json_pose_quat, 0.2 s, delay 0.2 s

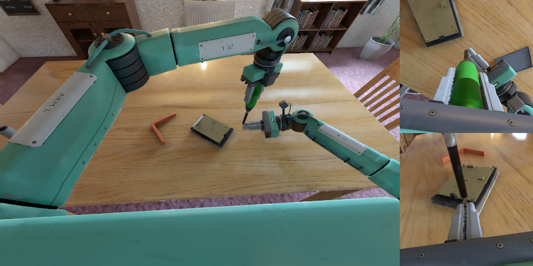R 528 -227 60, 15 94 -30, 99 -16 0, 2. L 533 -213 221, 0 0 -100, 42 -91 0, 35. Base. Head -3 54. Camera 128 -7 584, 58 -3 -81, -5 -100 0
{"right": {"position": [0.528, -0.227, 0.060], "rotation": [0.383, -0.614, -0.522, -0.452], "gripper": 0.002}, "left": {"position": [0.533, -0.213, 0.221], "rotation": [0.001, -0.976, -0.217, -0.001], "gripper": 0.035}, "base": [0.000, 0.000, 0.000], "head": [-0.054, 0.944]}

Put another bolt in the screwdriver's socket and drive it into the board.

{"right": {"gripper": 0.000}, "left": {"position": [0.533, -0.212, 0.212], "gripper": 0.000}}
